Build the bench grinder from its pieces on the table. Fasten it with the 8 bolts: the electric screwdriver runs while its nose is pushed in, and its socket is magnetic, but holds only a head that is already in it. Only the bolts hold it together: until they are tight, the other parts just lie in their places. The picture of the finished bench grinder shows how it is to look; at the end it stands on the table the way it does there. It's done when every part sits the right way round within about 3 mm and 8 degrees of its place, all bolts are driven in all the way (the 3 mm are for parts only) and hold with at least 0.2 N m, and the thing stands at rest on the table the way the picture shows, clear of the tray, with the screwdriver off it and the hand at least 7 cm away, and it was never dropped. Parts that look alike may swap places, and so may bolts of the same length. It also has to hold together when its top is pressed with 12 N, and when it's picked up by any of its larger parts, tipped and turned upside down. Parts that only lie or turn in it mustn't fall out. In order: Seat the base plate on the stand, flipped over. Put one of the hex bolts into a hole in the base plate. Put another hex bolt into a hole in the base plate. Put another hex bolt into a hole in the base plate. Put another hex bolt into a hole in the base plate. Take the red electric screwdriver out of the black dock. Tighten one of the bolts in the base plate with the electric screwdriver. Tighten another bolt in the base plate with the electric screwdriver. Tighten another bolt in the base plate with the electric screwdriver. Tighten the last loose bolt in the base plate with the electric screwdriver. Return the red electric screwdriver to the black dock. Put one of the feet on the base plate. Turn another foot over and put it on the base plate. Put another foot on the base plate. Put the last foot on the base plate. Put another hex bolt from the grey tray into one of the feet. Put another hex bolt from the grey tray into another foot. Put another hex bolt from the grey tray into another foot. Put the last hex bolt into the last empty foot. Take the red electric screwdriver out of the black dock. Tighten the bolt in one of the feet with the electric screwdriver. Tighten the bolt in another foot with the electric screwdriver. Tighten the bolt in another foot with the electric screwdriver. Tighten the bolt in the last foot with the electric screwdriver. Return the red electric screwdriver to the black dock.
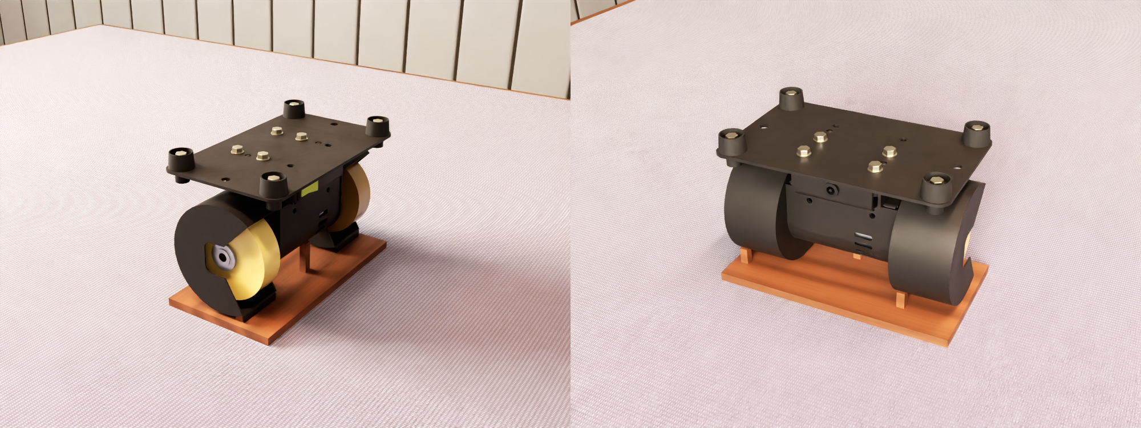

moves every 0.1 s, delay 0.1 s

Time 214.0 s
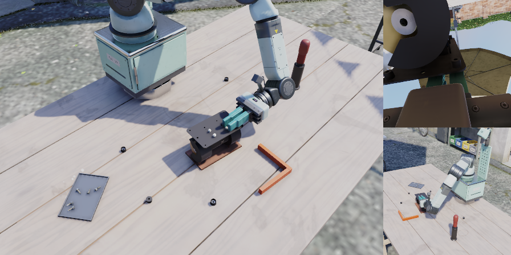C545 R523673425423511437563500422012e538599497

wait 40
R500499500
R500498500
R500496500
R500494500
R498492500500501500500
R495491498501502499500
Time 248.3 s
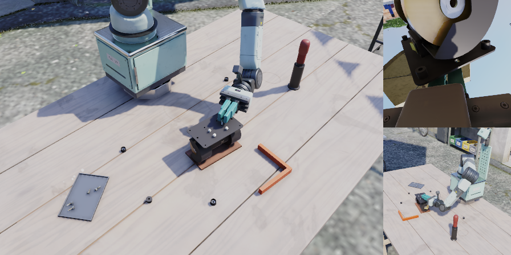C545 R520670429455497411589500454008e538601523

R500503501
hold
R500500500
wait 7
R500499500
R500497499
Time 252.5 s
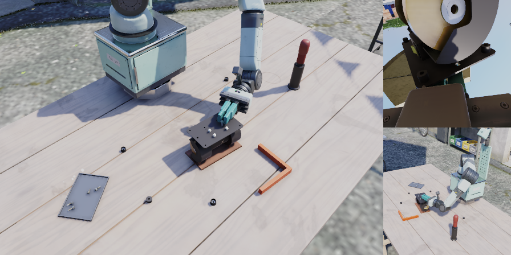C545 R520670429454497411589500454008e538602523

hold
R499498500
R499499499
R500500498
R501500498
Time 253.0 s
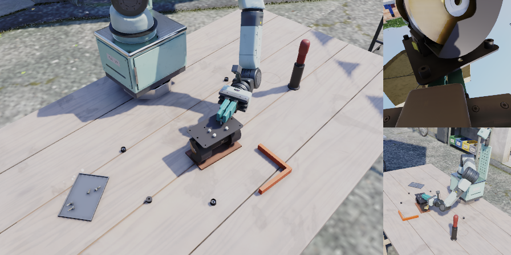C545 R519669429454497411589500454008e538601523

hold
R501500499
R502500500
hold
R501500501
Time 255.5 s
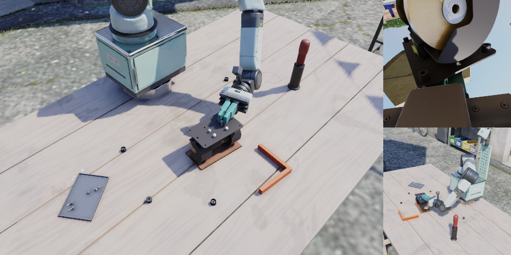C545 R520670430455497411589500454008e539602523

hold
hold
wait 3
R501499500
R502497500
R502496500
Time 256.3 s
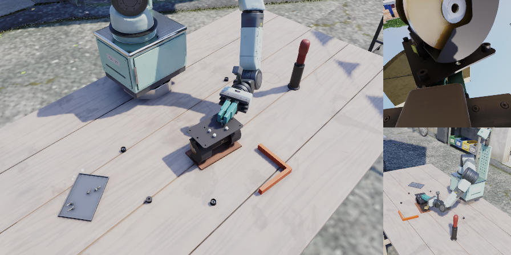C545 R520670430454497411589500454008e538601523

R501498501
hold
R499500501
R498500500
R499500499
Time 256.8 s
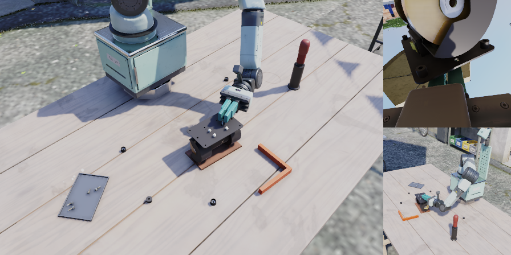C545 R520669430455497411589500455008e538601523

hold
R500500499
R501500499
hold
R501500500
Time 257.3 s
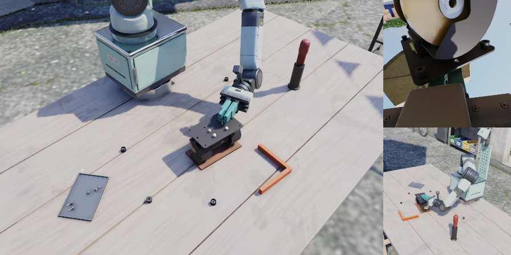C545 R520669429454497411589500454008e538601523

R501500501
hold
R500500501
R499500500
hold
R499501500
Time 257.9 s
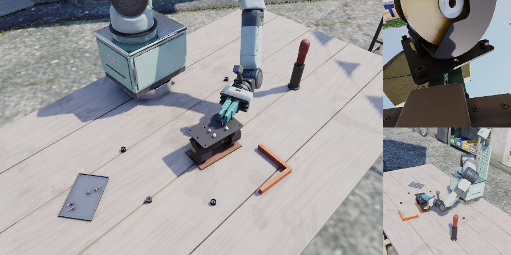C545 R520669430455497411589500455008e538601523

R499503500
R500503500
R500502500
hold
hold
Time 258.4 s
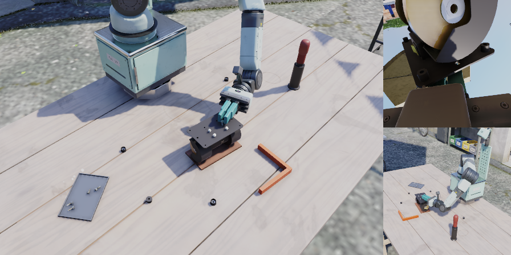C545 R520670430455497411589500454008e539602523

hold
hold
hold
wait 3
R500499499
R501497498
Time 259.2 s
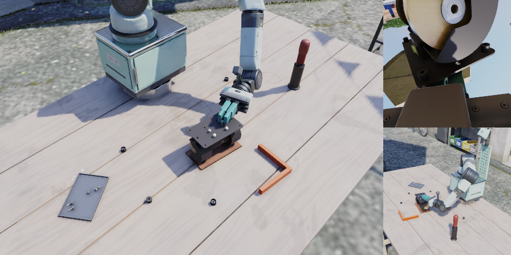C545 R520670430455497411589500455008e539602523

R502496498
R502498500
hold
R500500502
hold
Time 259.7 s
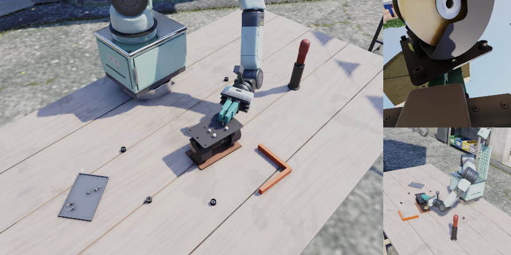C545 R521669429455497411589500454008e538601523

R499500502
hold
R499500501
R499500500
R498500499
hold
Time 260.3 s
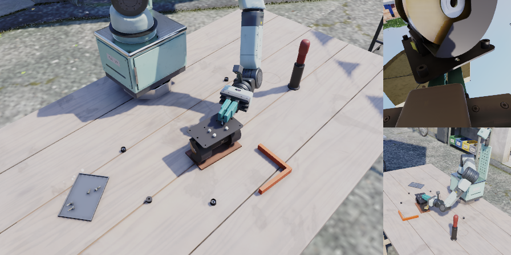C545 R520669430455497411589500455008e538601523

R499500499
R500500498
hold
hold
R501500499
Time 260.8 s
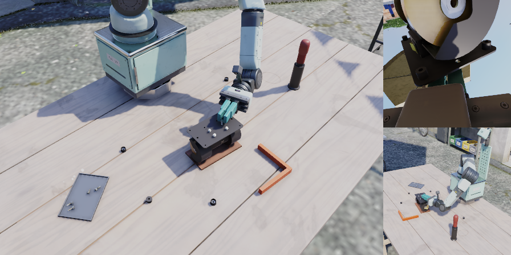C545 R520669429454497411589500454008e538601523

R502500499
hold
R501500501
R501500501
R501500501
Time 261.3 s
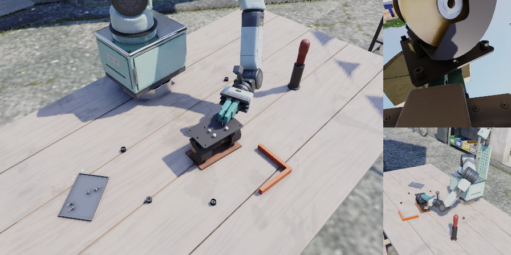C545 R520669429455497411589500455008e538601522

R499500501
hold
R499501500
R500502500
R500503500
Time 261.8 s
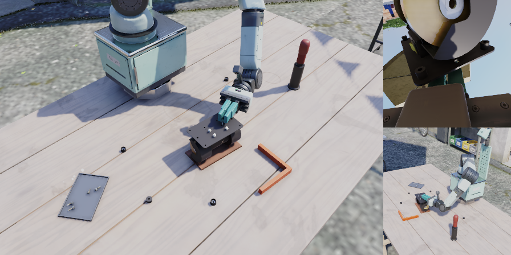C545 R520670429455497411589500455008e538601523

hold
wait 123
R499500500
R499500500502500499500
R499499500503500499500
hold
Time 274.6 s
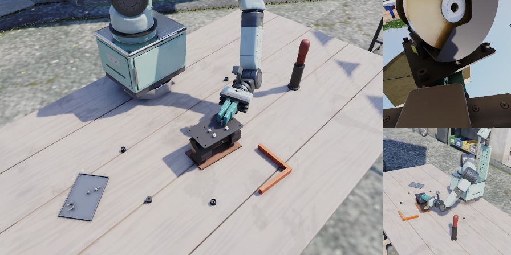C545 R520670429455500411589500455008e538600522

hold
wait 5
R500501500
hold
R500501500
R500501500
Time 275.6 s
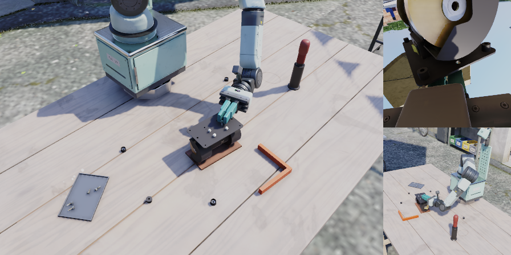C545 R520670429454500411589500454008e538600522

R500501500
R500502500
hold
hold
R500501500
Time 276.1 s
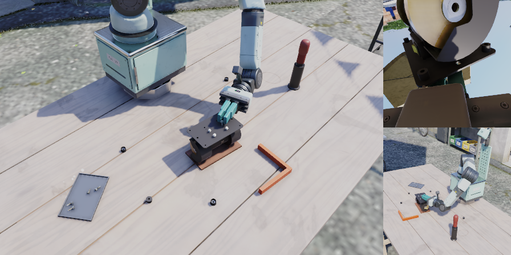C545 R520670429454499411589500454008e538600522

hold
R500501499
R499502500
hold
R500501502
hold
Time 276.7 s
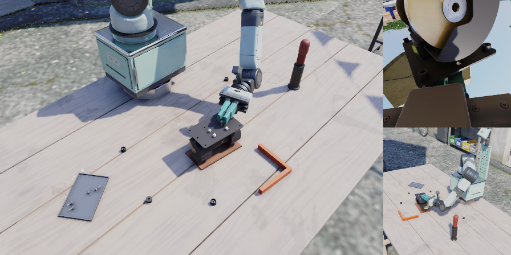C545 R520670430455499411589500455008e538600522

R501501501
R501501500
hold
R500501500
R500502500
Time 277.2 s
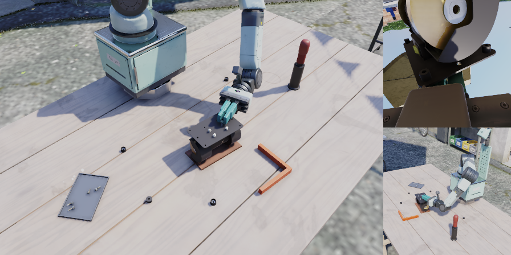C545 R520671430454500411589500454008e538600522

hold
R500501500
R500501500
R500502500
hold
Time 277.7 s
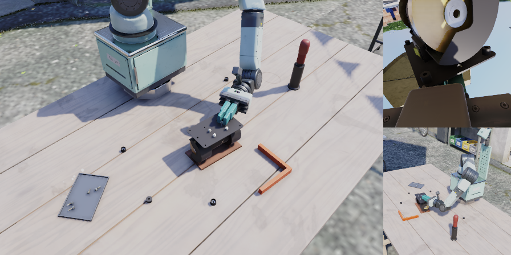C545 R520672430454500411589500454008e539601522

R500501500
R500501500
R500502500
R500502500
hold
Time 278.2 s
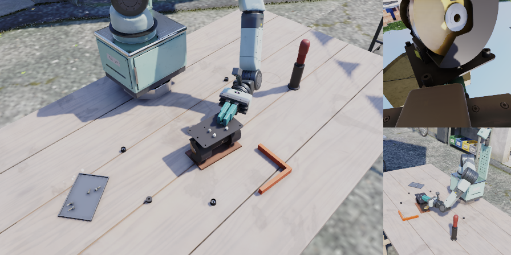C545 R520672430454500411589500454008e539602522

R500501500
R500502500
hold
R500503500
hold
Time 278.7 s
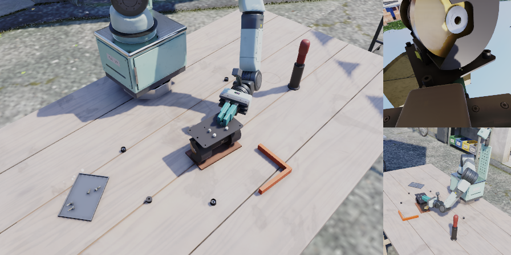C545 R520673430454499411589500454008e539602522

R500502500
R500502500500501500500
R500501501
R500501501500500500500
hold
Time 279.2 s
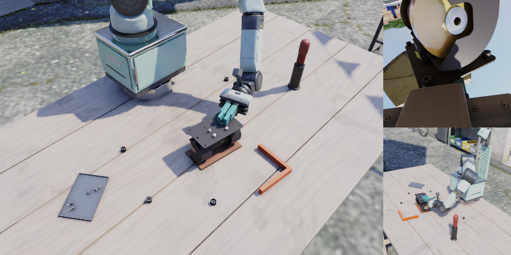C545 R520673430454498411589500454008e539603522

R500500500
hold
hold
hold
hold
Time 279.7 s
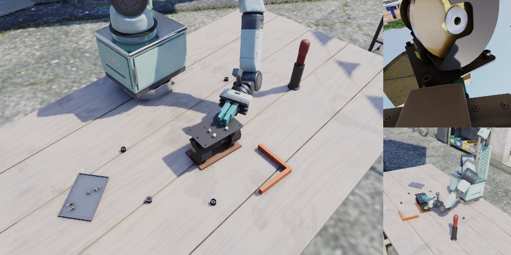C545 R520673430454499411589500454008e539603522

hold
hold
hold
hold
hold
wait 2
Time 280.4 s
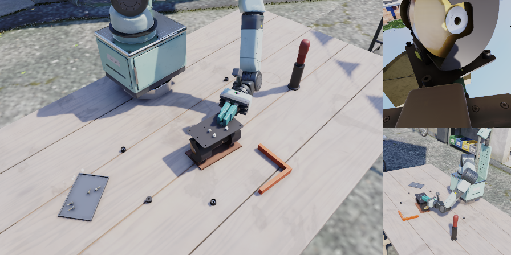C545 R520673430454499411589500454008e539603522

hold
hold
hold
hold
hold
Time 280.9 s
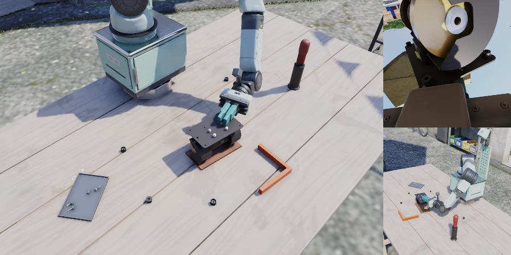C545 R520673430454499411589500454008e539603522

hold
hold
hold
hold
hold
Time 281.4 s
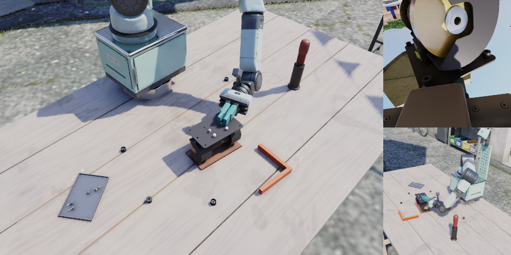C545 R520673430454499411589500454008e539603522

hold
hold
hold
hold
hold
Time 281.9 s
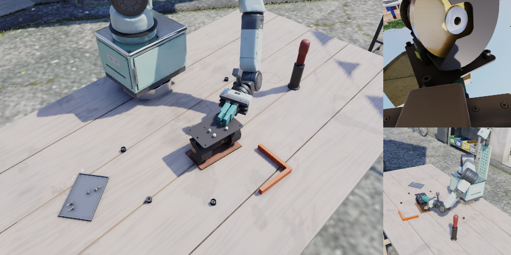C545 R520673430454499411589500454008e539603522

hold
hold
hold
hold
hold
hold
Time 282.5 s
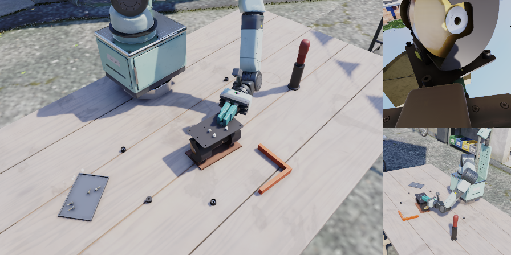C545 R520673430454499411589500454008e539603522

hold
hold
hold
hold
hold
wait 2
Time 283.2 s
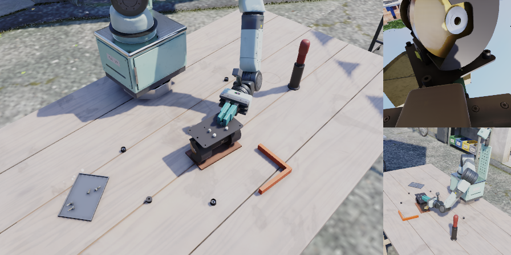C545 R520673430454499411589500454008e539603522

hold
hold
hold
hold
hold
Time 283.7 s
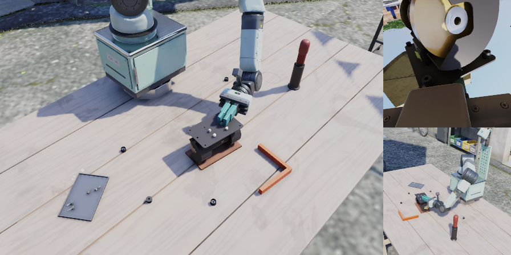C545 R520673430454499411589500454008e539603522

hold
hold
hold
hold
hold
hold
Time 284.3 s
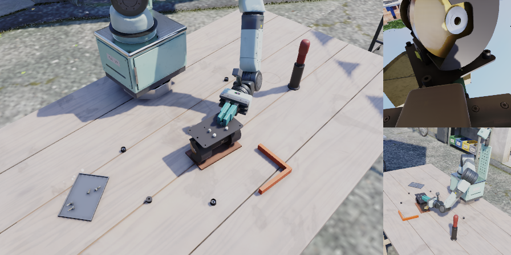C545 R520673430454499411589500454008e539603522

hold
hold
hold
R500500500500500500515
R500500500500500500504
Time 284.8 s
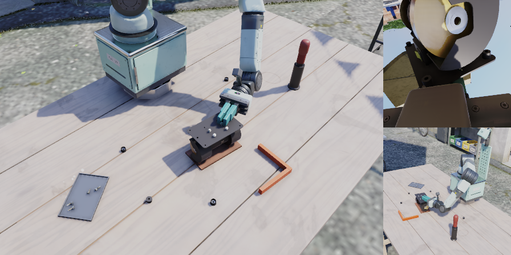C545 R520673430454499411589500454008e539603522

hold
hold
hold
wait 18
R500499500501500499500
R500497500
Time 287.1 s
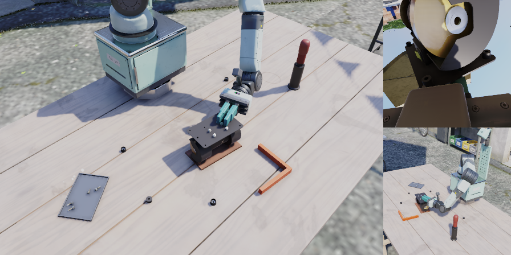C545 R520673430454499411589500454012e539602522

R500495500
R501493500
R504490502502500499500
R508487504504501498540
R514485509507502496540
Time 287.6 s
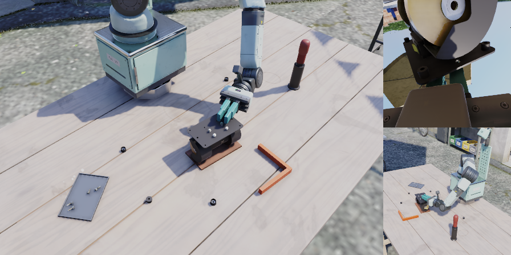C545 R521669430454502411589500454012e538595522

R519484513510502494540
R526483517513503493537
R531482520515504491500
R534484523515504490500
R535485525515504490500
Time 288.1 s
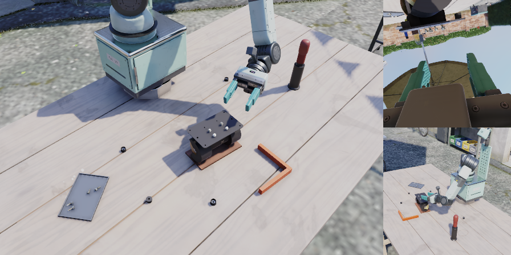C545 R534660439451527417586500449062e532572518

R534486526516505490500
R533487527516505489500
R534487529516504489500
R534488530515504489500
R534489532515504489500
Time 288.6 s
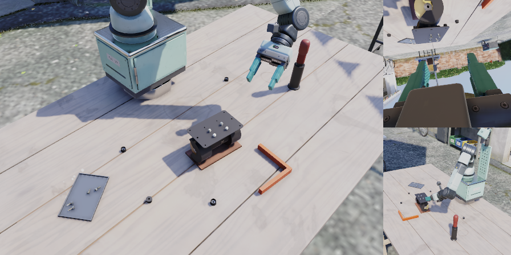C545 R552652455454559434582500442062e526558512

R533492532515504488500
R534492534515505488500
R534492535515505488500
R533493537515504488500
R533494538515504487500
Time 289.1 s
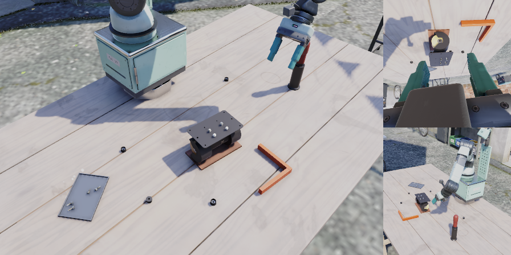C545 R570647473464583457577500436062e523554508

R532495538514504487500
R532496540514505486500
R531497540514505486500
R530498540513504487500
R527500537512503488500
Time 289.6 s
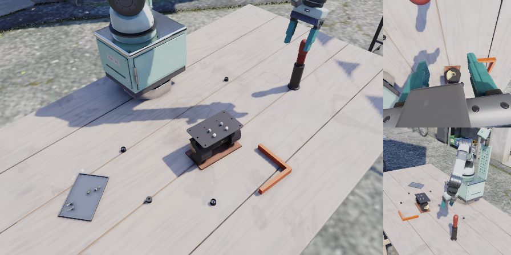C545 R587645495484597483571500430062e522553506

R523502534511503489500
R518504526509503491500e500500503
R513506519506502493500
R507505510503501496500
R502504504
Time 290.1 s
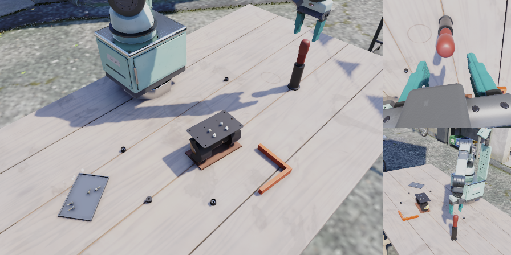C545 R596646509499600499568500427062e523554508

R500502500
hold
hold
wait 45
R500502500
R501506500
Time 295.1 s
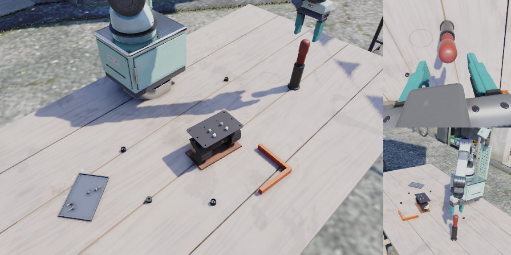C545 R596647510500600500568500427062e523554507

R501513501
R502521501
R502525500500500500490
R501525499
R501524500
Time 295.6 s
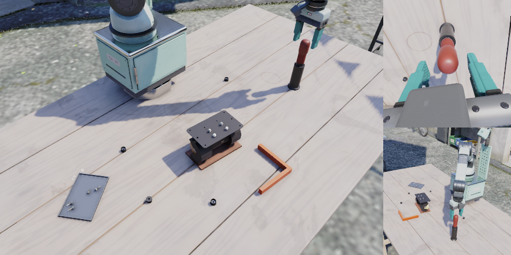C545 R597657510500600500568500427062e526559507

R501523500
R500519501
R500512500
R500507500
hold
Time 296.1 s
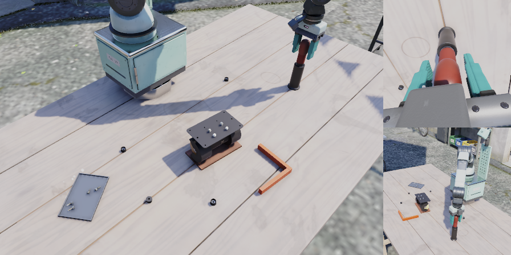C545 R597666510500600500568500427052e529564507

hold
R500500500
R500500500500500500460
R500500500500500500460
R500500500500500500460
R500500500500500500460
R500500500500500500465
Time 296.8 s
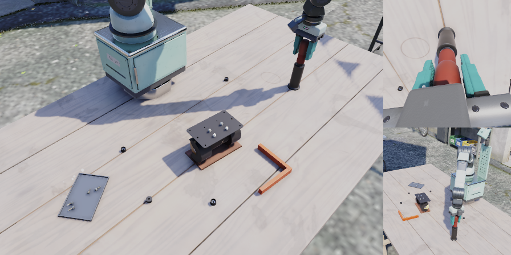C545 R597667510500600500568500427034e529564507

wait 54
R500499500
R500496500
R500490500
R500482500
R500475500
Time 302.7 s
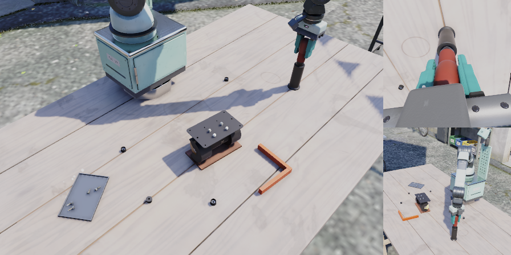C545 R597663510500600500568500427034e528562507

R500469500
R500465500
R500465500
R498465497500502500500
R495466492500504500500
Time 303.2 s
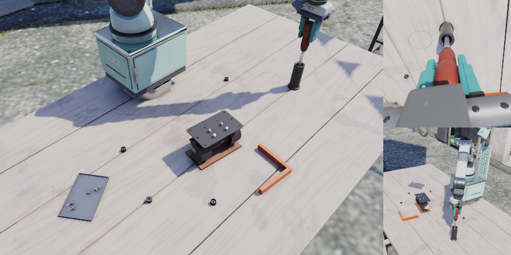C545 R597646509500600500567500426034e523554507

R490467485500506500500
R485470477500509500500
R481474470500512500500
R476475463500515500500
R473478460500516500500
